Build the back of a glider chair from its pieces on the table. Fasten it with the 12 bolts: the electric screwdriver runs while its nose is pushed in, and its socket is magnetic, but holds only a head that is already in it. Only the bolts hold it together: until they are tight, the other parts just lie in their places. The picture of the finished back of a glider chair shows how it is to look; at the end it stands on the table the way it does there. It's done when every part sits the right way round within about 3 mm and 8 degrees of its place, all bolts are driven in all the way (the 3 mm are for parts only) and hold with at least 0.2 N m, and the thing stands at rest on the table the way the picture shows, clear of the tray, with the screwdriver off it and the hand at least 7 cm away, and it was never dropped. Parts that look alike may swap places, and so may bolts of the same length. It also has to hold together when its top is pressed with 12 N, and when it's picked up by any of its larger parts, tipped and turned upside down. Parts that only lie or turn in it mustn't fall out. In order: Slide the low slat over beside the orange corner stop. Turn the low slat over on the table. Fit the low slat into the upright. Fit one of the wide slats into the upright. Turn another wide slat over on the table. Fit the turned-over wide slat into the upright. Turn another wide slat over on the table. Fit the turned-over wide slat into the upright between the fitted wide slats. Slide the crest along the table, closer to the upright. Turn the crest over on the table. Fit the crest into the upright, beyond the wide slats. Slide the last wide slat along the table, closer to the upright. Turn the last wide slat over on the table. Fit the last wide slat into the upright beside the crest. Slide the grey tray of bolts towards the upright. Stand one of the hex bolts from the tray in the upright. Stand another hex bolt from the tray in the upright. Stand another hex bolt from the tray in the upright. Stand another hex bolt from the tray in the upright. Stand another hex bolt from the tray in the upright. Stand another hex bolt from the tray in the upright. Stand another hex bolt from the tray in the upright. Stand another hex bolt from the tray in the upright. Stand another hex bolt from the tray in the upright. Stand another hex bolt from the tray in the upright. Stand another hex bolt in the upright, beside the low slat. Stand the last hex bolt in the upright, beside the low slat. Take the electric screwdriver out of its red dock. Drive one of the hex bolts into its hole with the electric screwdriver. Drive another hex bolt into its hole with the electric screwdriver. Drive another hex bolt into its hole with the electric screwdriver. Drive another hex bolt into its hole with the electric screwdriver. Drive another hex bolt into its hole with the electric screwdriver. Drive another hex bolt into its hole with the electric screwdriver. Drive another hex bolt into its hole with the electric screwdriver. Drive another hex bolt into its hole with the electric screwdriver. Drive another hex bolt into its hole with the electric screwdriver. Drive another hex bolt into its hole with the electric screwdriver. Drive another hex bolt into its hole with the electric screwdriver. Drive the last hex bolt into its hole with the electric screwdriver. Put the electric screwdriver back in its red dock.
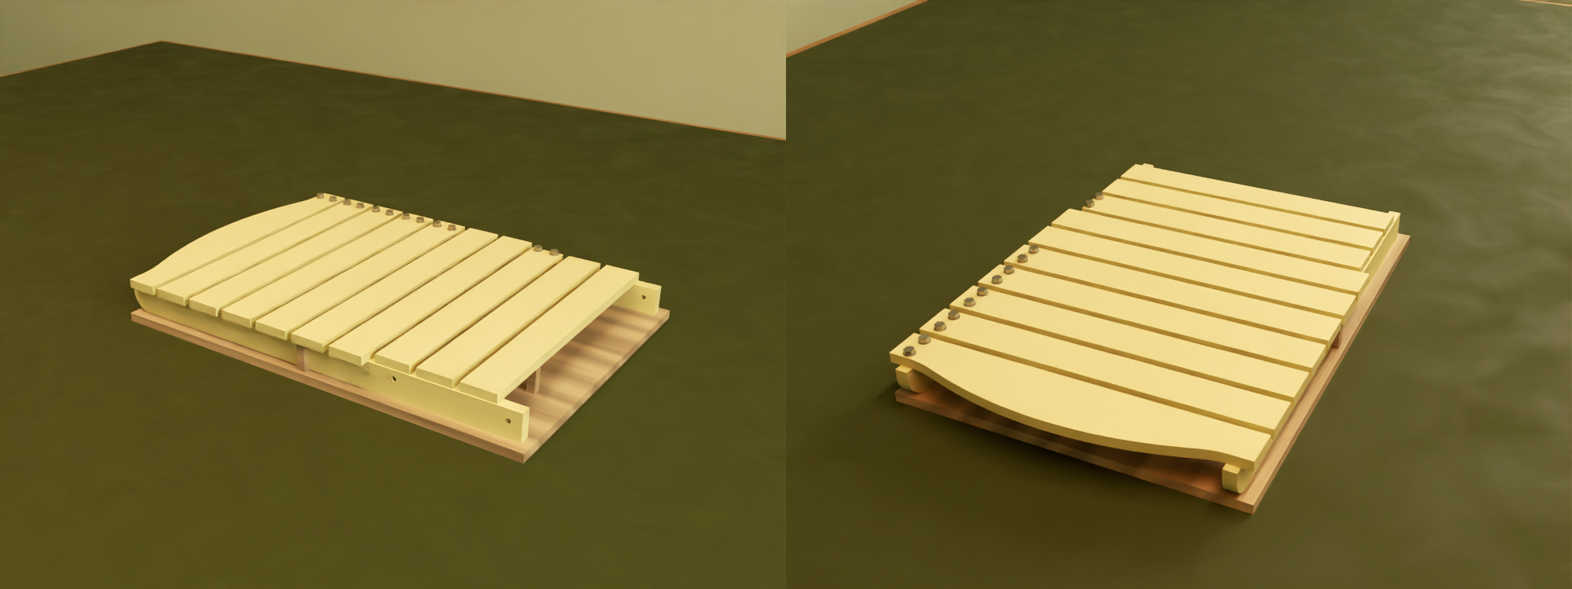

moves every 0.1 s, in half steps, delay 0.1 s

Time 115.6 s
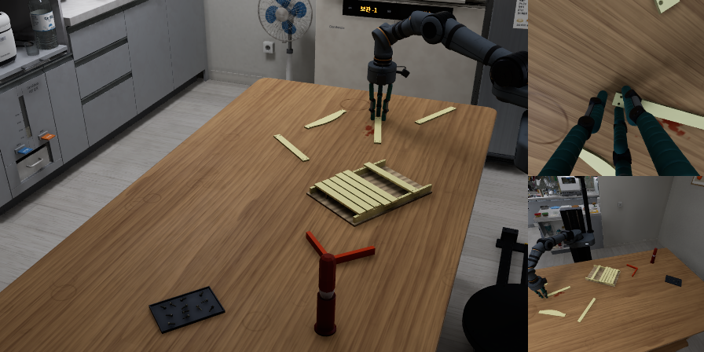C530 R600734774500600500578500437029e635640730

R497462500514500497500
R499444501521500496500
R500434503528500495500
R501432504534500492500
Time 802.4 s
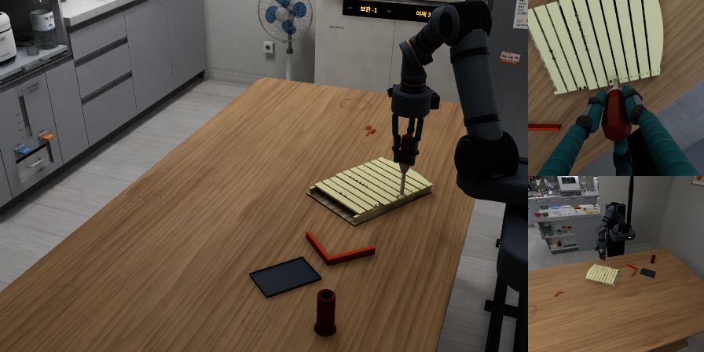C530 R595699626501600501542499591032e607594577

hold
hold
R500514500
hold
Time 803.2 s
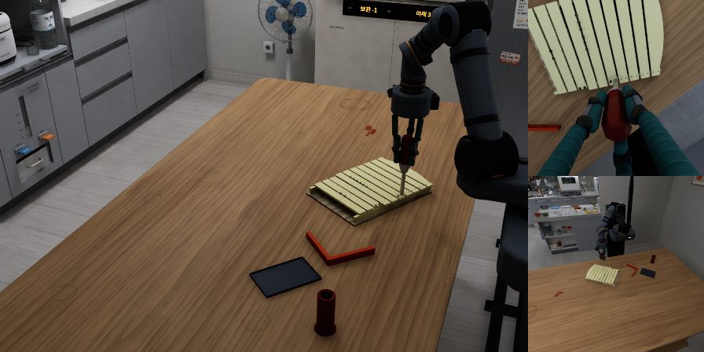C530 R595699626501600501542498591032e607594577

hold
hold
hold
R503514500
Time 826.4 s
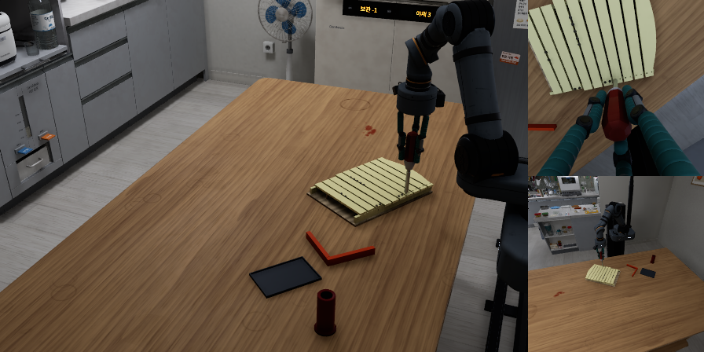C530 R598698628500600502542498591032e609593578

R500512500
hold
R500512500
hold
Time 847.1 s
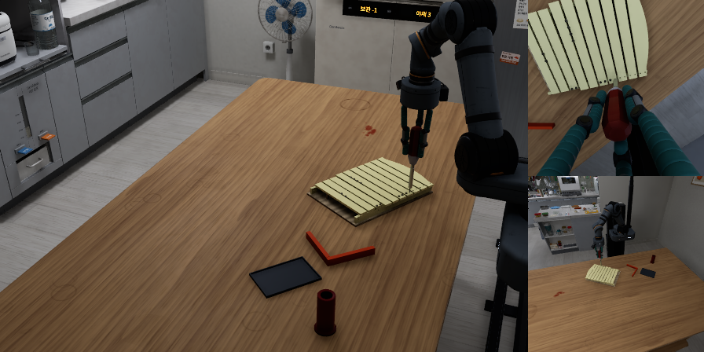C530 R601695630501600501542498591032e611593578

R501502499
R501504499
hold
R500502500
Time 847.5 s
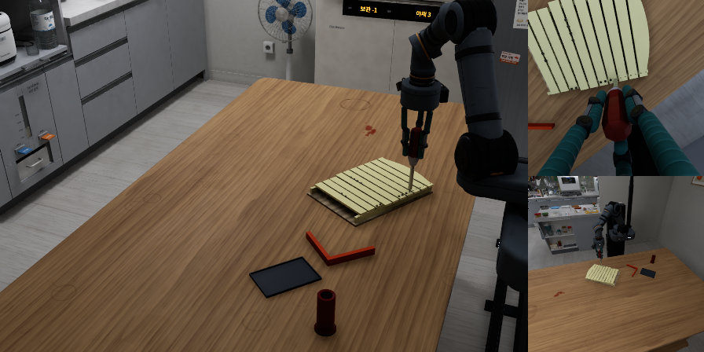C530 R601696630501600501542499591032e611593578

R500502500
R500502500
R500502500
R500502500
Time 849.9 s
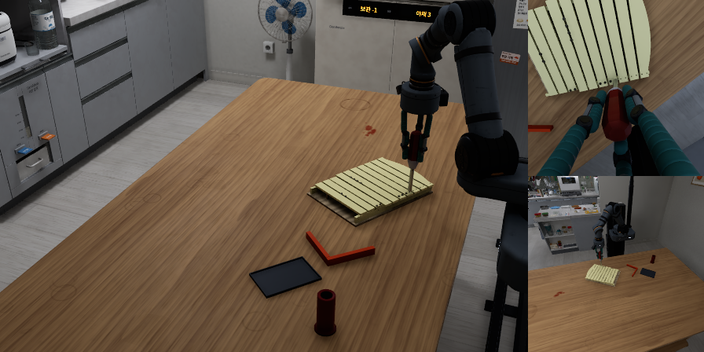C530 R601699630500600501542499591032e610594580

R500512500
hold
hold
hold
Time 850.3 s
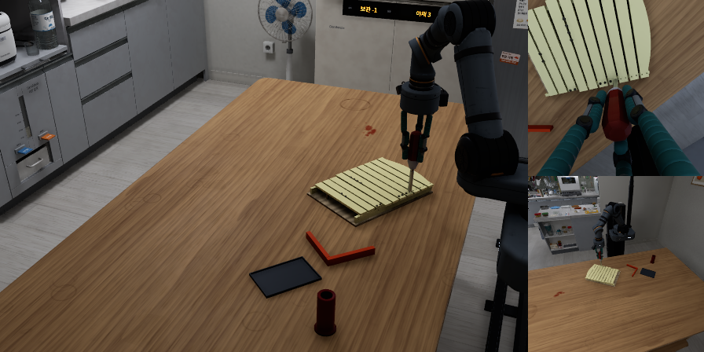C530 R601699630501600501542499591032e610594580

R500514500
hold
R500512500
hold
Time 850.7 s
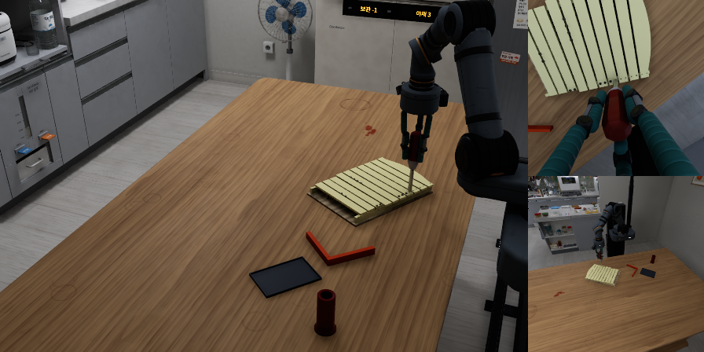C530 R601699630501600501542499591032e610594580

hold
R501512501
hold
hold
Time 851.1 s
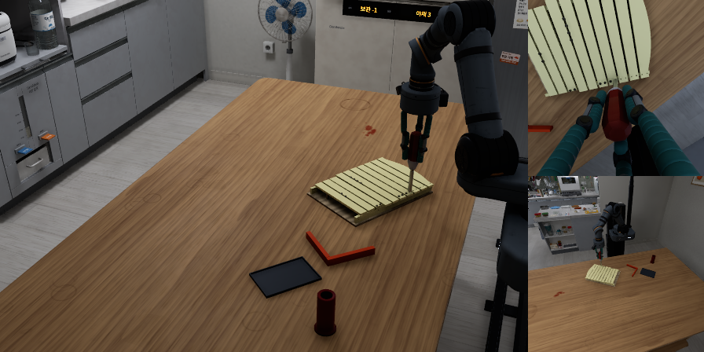C530 R601699630500600501542499591032e610594580

R500512500
hold
hold
hold
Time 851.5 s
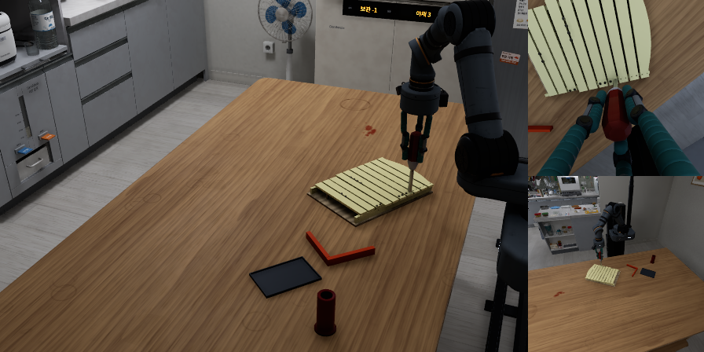C530 R601699630501600501542499591032e610594580

hold
hold
R500512500
hold
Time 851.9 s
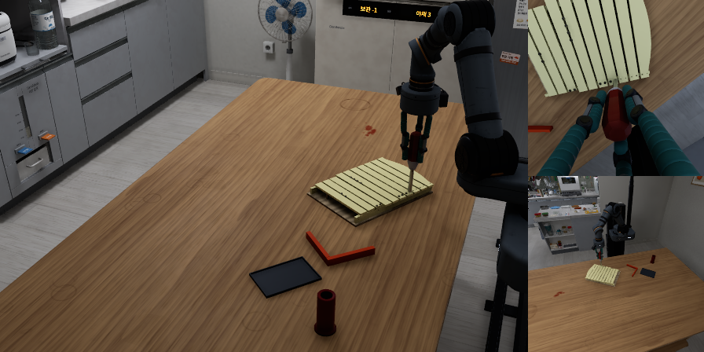C530 R601699630501600501542499591032e610594580

R501514501
hold
hold
R500512500
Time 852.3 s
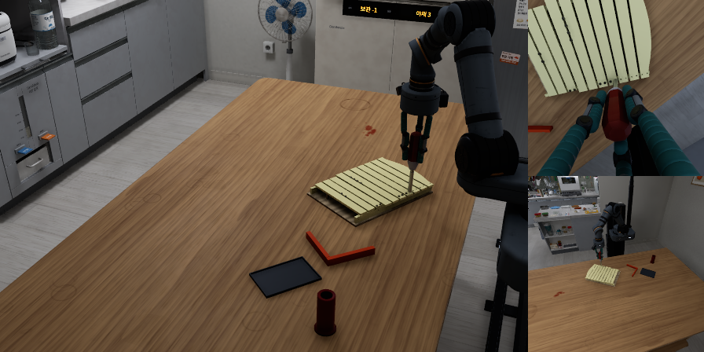C530 R601699630500600501542499591032e610594580

hold
R500514500
hold
hold
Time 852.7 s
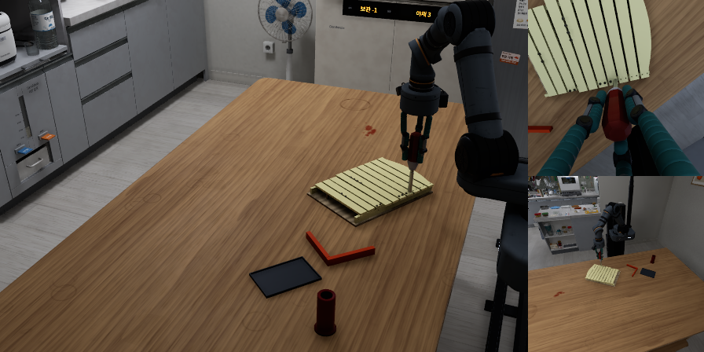C530 R601700630501600501542499591032e610594580

hold
hold
hold
hold
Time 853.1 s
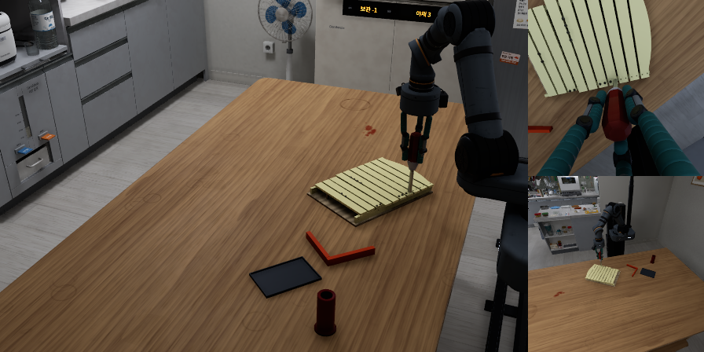C530 R601700630501600501542499591032e610594580

hold
R501514501
hold
hold
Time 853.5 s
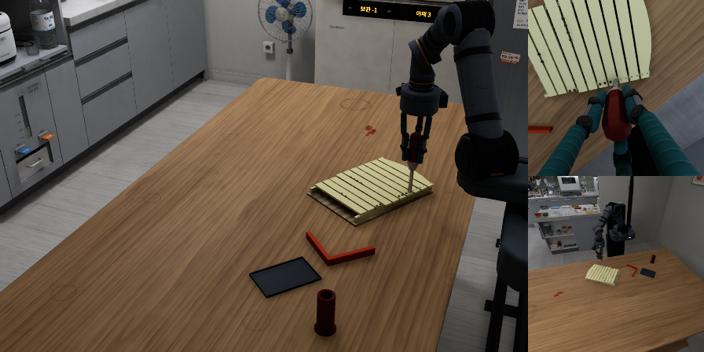C530 R601700630501600501542498591032e610594580

hold
hold
hold
hold
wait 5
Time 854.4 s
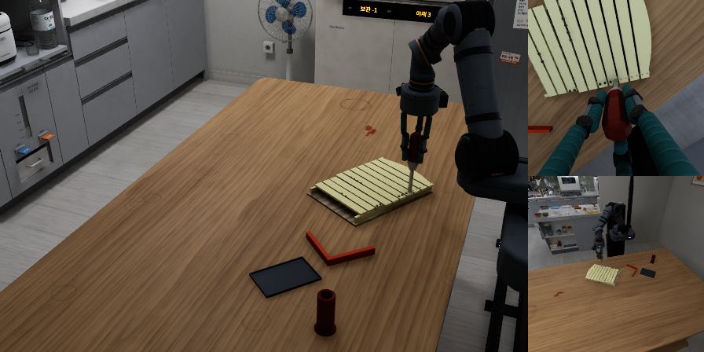C530 R601700630501600501542499591032e610594580

hold
hold
hold
hold
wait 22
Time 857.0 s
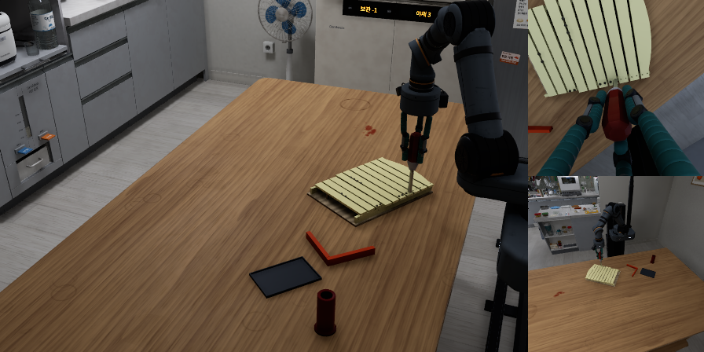C530 R601700630501600501542499591032e610594580

hold
hold
hold
hold
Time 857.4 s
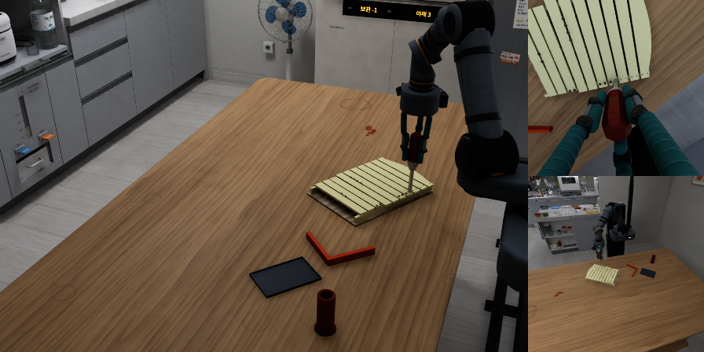C530 R601700630501600501542499591032e610594580

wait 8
R500512500
R500508500
R500504500
R500498503499500499500
R497496506496500496500
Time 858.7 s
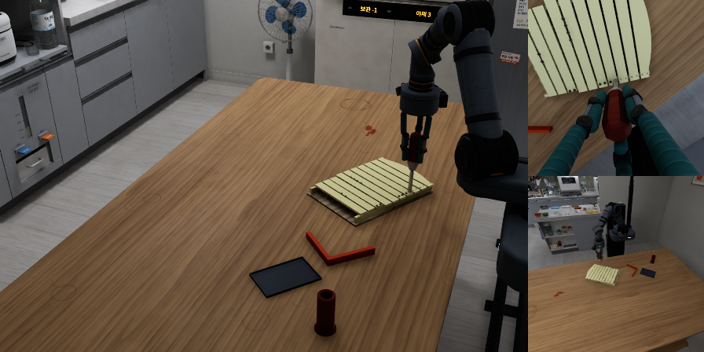C530 R601700630501600501542499591032e610594580

R494498508493500493500
R493500513489500491500
R492500515488500490500
R491500517486500491500
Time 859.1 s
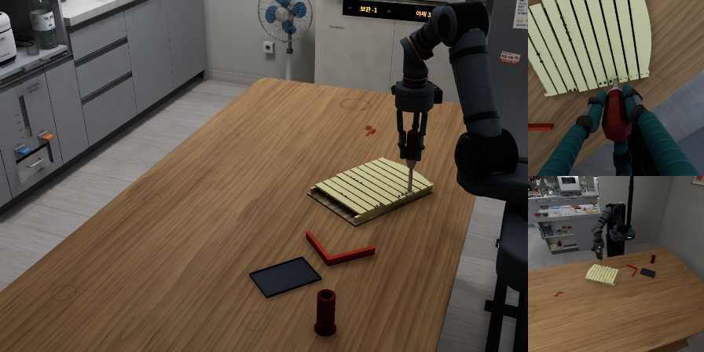C530 R600699632506600495542502591032e608597585

R491500517489500491500
R488500517489500491500
R488500517489498491500
R488502517487498493500
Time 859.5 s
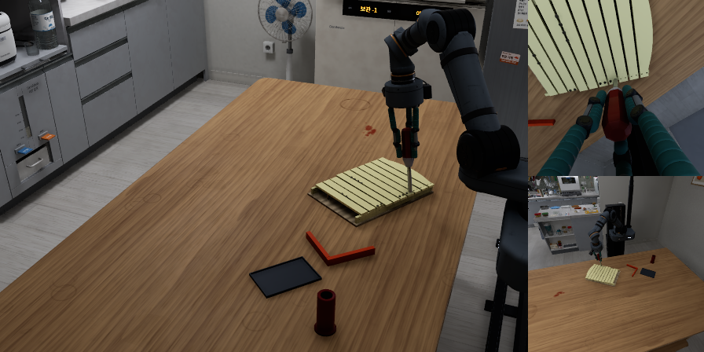C530 R598699635514598484543509590032e605603595

R490502515487500493500
R491502511492500494500
R493500507494500497500
R496496504
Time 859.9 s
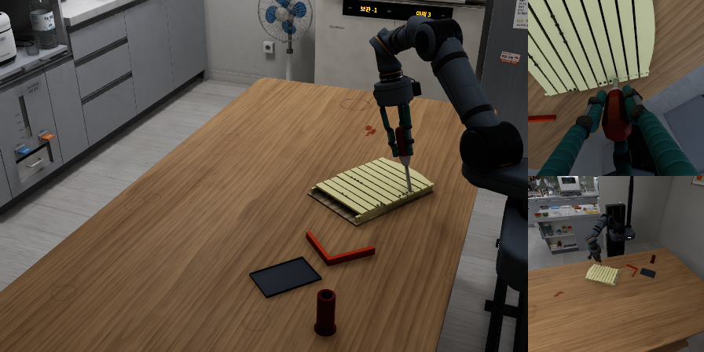C530 R596700638521595475543515589032e602611605

R497496503497502500500
R499494501
R499488501499500499500
R497484500
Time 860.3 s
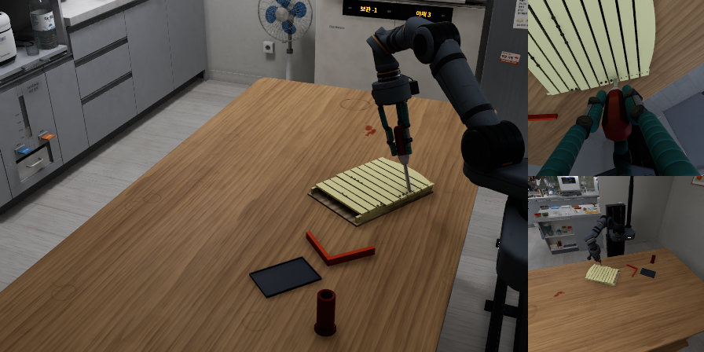C530 R595699639521594473544516588032e601613607

R497482500
R484482501504500504500
R470484503511500509500
R452488501517500512500
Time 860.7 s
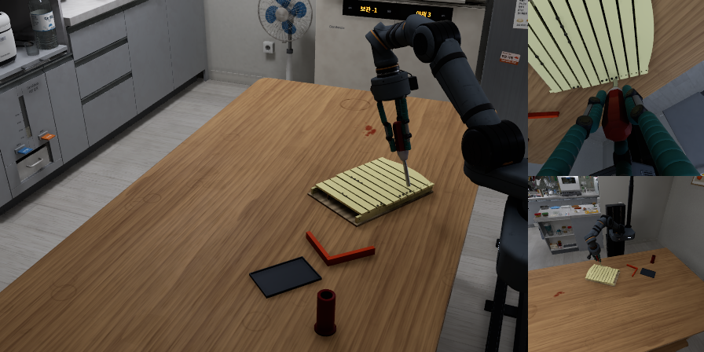C530 R593696639520594474544515589032e601612606

R439494503521500513500
R432496504525500515500
R432496504524500516500
R439496503521500516500
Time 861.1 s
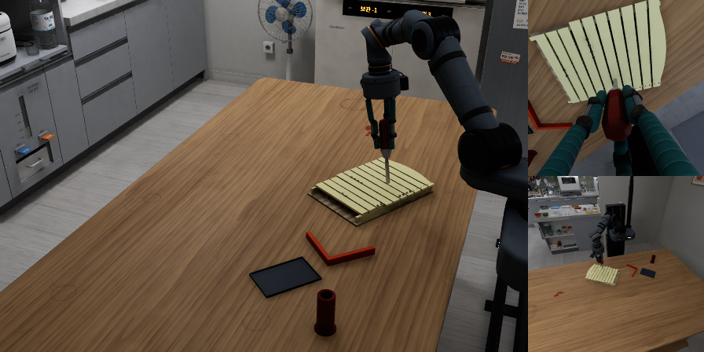C530 R581695640511599488543506590032e598607597

R452502504517500512500
R469506502513500507500
R486506500
R497502500
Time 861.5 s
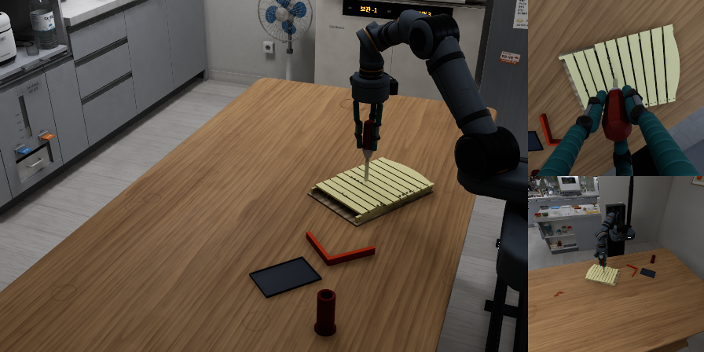C530 R570696641502600501542499591032e595604590

hold
hold
hold
hold
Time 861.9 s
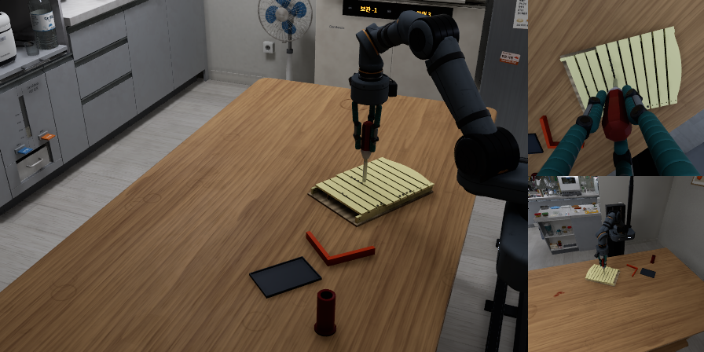C530 R570696641501600501542498591032e595604589

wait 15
R499500501
R497500503
R496500504
R496500507
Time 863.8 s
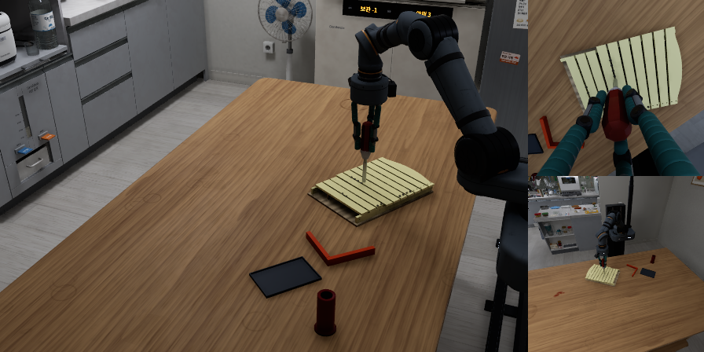C530 R570696641502600501542498591032e594605590

R494502508
R494504508
R497504506
R499504501
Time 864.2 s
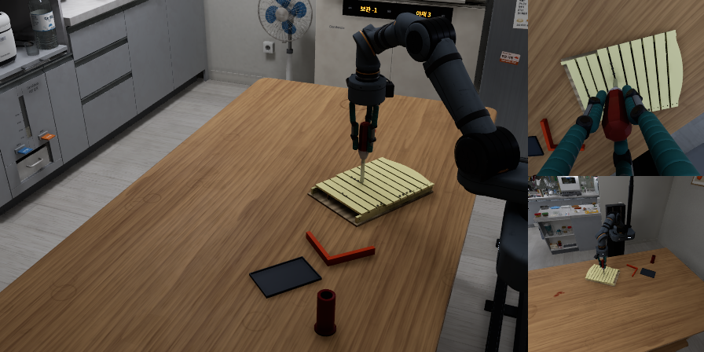C530 R568698643502600501542498591032e594606591

R500504500501500501500
R500504500
R500504500
R500508500
